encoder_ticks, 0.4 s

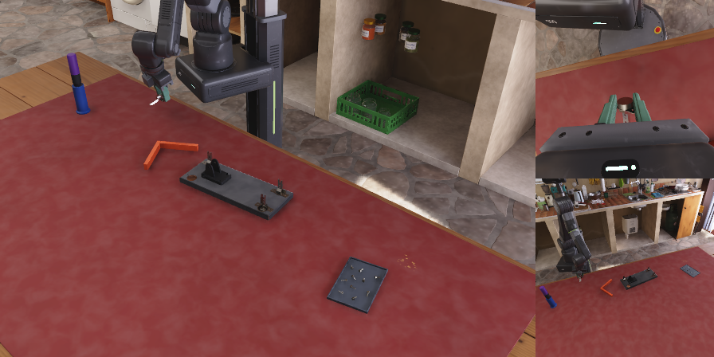R joints -43 39 112 -2 49 33, 318 148 78, -23 -25 -94, -23 95 -20, 28. Torso joints 438. Base. Camera 864 1816 971, -40 -70 -59, -87 50 0
1553,2488,3321,2027,2610,2423,28,438,0,0,2048

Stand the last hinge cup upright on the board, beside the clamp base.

1555,2439,3355,2026,2572,2422,43,438,0,0,2048
